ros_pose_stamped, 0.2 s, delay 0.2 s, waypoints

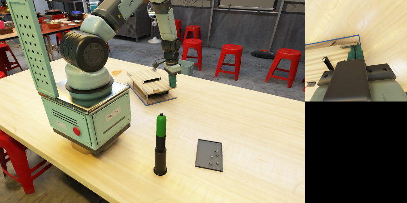R 473 -117 85, 8 -5 -100, -53 -85 0, 6. Camera -430 -567 579, 72 46 -51, 54 -84 -1
pose: {position: {x: 0.4729, y: -0.1166, z: 0.0853}, orientation: {x: 0.960, y: -0.277, z: 0.045, w: 0.012}}
gripper: {position: 0.0060}

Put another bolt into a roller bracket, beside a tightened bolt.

pose: {position: {x: 0.4701, y: -0.1160, z: 0.0833}, orientation: {x: 0.960, y: -0.278, z: 0.042, w: 0.012}}
gripper: {position: 0.0000}
